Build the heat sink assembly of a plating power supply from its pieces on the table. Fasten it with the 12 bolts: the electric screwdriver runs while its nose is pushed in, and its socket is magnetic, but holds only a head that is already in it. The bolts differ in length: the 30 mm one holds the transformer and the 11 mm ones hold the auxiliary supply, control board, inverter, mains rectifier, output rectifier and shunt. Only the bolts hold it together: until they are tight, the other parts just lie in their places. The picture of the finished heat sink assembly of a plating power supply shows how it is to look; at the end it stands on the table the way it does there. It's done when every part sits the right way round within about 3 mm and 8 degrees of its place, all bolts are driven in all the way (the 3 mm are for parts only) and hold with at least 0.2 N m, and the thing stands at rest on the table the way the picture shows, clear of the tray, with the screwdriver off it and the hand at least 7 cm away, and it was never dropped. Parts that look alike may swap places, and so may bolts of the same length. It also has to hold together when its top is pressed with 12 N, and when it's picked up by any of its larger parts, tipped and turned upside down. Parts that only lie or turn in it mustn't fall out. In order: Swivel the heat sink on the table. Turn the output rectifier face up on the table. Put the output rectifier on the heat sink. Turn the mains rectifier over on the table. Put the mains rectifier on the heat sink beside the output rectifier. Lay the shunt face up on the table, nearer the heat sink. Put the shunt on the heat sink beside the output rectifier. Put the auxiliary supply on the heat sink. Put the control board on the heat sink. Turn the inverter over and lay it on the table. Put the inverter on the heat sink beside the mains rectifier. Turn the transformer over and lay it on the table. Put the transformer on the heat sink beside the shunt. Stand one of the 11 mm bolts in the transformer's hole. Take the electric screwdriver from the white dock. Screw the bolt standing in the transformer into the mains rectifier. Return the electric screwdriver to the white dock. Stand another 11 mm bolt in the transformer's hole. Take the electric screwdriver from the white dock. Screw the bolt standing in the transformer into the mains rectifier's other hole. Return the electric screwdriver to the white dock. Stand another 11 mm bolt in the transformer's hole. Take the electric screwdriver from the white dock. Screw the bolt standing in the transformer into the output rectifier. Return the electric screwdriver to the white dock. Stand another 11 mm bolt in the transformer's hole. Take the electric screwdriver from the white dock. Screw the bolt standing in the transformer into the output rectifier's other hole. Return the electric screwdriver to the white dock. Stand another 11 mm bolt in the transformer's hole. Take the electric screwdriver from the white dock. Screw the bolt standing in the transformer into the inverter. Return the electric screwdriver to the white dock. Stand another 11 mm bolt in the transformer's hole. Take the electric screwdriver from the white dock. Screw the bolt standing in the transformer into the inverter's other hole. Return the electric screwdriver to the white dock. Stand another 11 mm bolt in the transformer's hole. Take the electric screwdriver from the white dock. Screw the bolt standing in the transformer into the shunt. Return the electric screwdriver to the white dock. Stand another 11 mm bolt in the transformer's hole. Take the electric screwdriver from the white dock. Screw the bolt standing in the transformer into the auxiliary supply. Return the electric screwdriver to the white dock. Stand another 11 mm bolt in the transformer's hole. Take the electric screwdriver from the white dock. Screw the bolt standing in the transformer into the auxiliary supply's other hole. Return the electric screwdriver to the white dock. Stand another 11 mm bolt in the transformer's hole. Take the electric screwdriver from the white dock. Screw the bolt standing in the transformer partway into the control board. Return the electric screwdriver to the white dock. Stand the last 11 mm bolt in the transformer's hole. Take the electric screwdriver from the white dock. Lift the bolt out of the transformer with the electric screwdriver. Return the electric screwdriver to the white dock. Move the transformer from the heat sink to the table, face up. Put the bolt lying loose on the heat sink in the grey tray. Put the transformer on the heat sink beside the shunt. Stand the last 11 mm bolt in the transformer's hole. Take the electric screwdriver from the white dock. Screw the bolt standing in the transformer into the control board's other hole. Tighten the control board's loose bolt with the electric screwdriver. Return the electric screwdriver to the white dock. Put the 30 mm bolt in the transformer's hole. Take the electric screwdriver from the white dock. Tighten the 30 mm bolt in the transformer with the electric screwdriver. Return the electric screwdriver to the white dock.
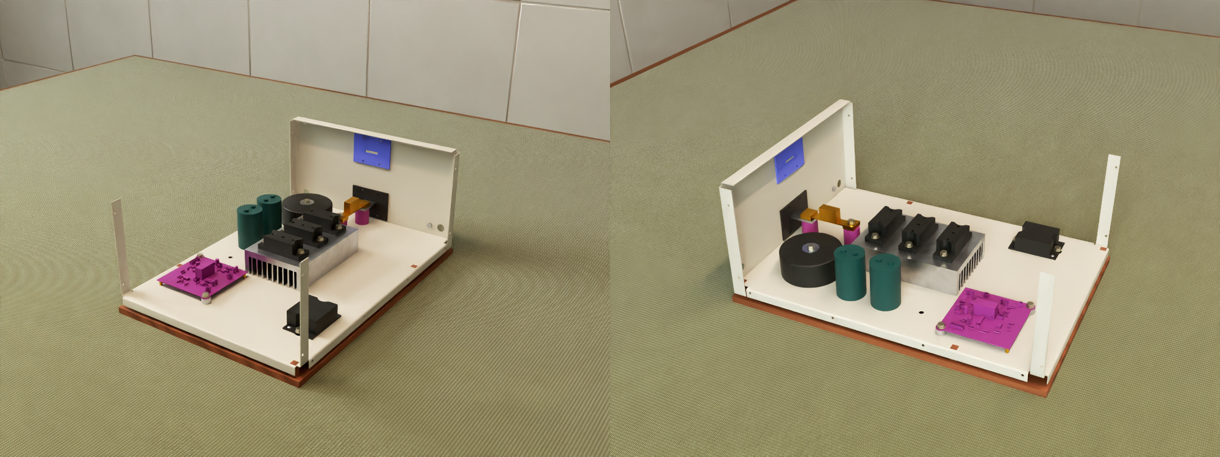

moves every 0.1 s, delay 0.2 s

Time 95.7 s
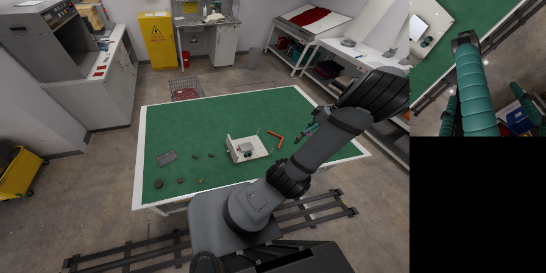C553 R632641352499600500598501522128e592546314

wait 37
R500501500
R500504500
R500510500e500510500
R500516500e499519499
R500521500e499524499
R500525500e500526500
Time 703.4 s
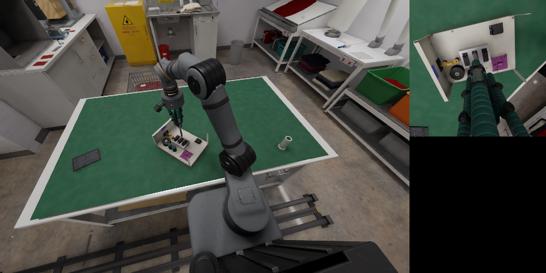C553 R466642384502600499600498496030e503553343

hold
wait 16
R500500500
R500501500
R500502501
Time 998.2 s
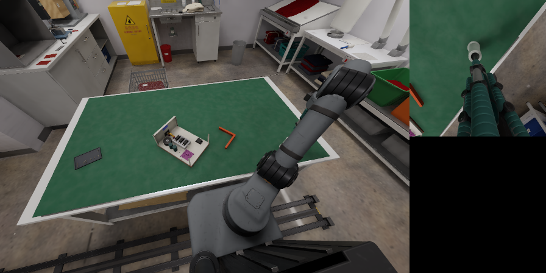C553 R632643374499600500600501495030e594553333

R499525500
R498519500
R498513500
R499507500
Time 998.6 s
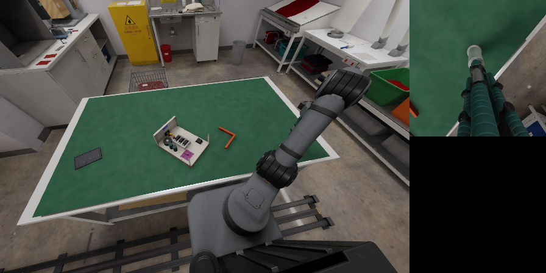C553 R632656374499600500600501495030e596556336

R500504500
R501502499
hold
R501500500
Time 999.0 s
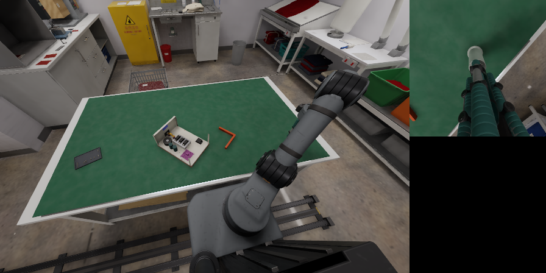C553 R632659375499600500600501495030e597557337

hold
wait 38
R501500500500500500528
hold
hold
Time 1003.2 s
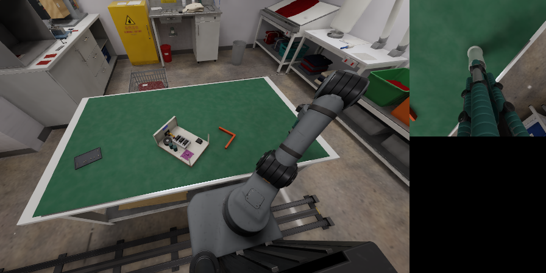C553 R632659374499600500600501495030e597557337

hold
hold
hold
hold
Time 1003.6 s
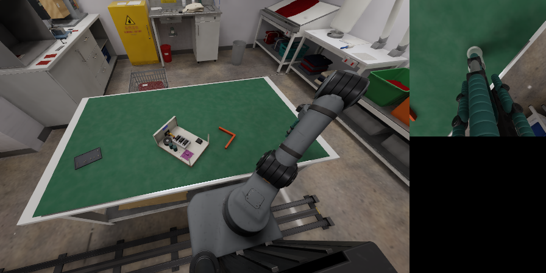C553 R632659374499600500600501495059e597557337

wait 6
R500499500
R500496500
R499487500
R499478500
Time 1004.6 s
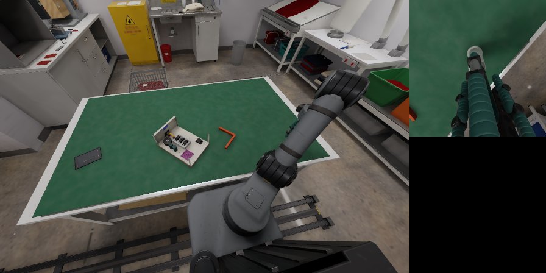C553 R632659374499600500600501495058e597557337

R500468500
R500461500
R501458500
R499458500499499500500
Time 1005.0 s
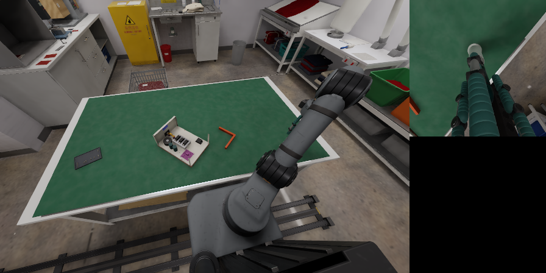C553 R632650374499600500600501495058e595555334

R493462501499496500500
R485468502500491500500
R472479503500484500500
R461488504499477501500
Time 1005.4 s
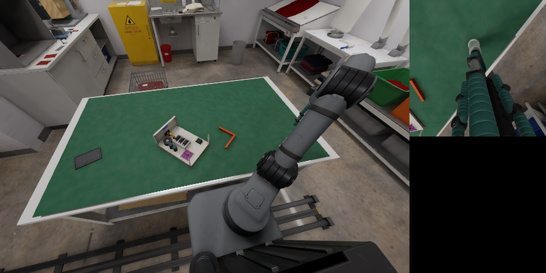C553 R631634375500600500600500496058e591551331

R453495504499473501500
R450499504500471500500
R449500504500471500500
R449500505499471501500
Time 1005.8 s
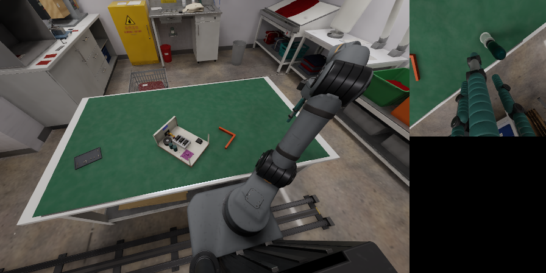C553 R618625376499600500597501524058e581546328

R449500505499470501500
R450500505499470501500e482496494
R449502505500471501500
R451505504500472501500
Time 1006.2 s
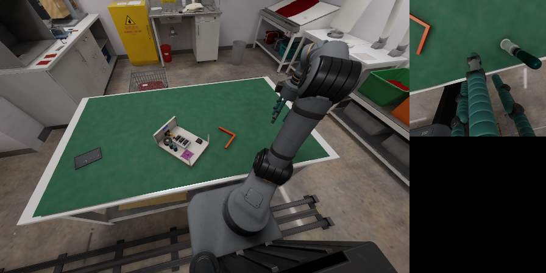C553 R595625378500600500577500564058e569542324

R455508504500474501500
R461510504499477501500
R472509503499484501500
R483507502500491501500
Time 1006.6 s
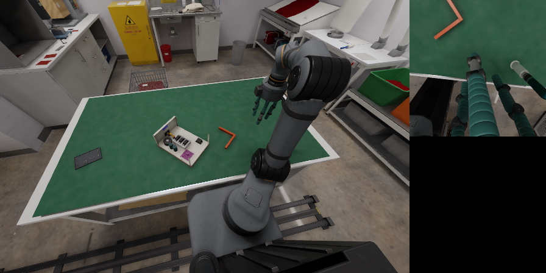C553 R571627380500600500537500593058e562541323

R492504500500496501500
hold
hold
hold
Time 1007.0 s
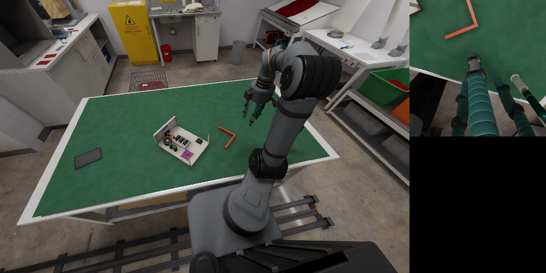C553 R563630380500600499521501598058e559541324

hold
B500503500
B500509500
B500518500
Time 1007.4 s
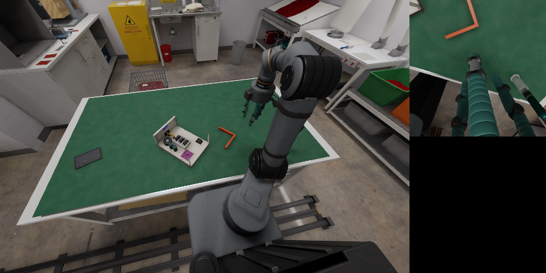C553 R563630380499600499521501598058e559541324

B500528500
B501537500
B501544500
B501550500
